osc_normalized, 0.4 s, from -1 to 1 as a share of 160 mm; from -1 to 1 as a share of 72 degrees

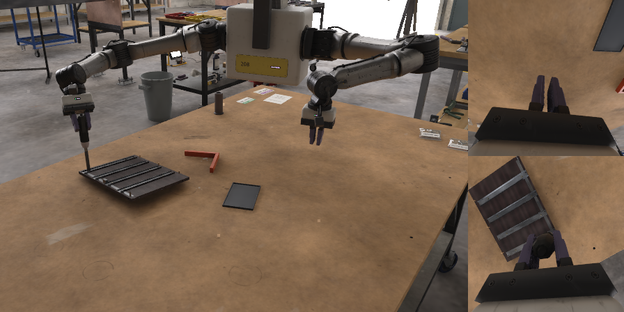R 607 -444 181, 39 44 -81, 77 -64 2, 27. L 430 289 189, 0 0 -100, 0 -100 0, 10. Base. Camera 1660 473 705, -85 -31 -43, -35 94 2

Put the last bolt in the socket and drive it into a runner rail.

[-0.190, 0.310, 0.264, -0.110, 0.095, -0.005, 1.00, 0.000, 0.000, 0.000, 0.000, 0.000, 0.000, 0.79, 0.000, 0.000, 0.000]
